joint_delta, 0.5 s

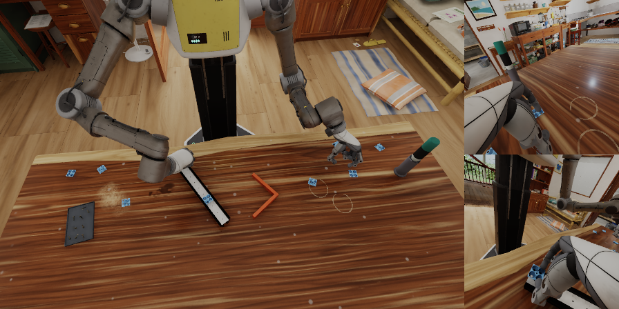R joints 43 44 -55 103 102 -88 -61, 449 -162 62, -27 -15 -95, -57 82 3, 11, tips 17 32 122, 18 70 124, 7 48 71, -11 45 64. L joints -1 18 1 113 -11 -82 79, 530 459 64, 34 -14 -93, -35 -94 1, 25, tips 15 -22 123, 17 -79 124, 7 -47 80, -11 -44 71. Torso joints 765. Base. Camera 975 4 869, -56 4 -83, 10 99 -2

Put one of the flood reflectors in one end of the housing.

R500501500501501500501489t500503499i500497499m500500500r500500500 L505485534428448516574501t500500500i500500500m500500500r500500500 B500500500
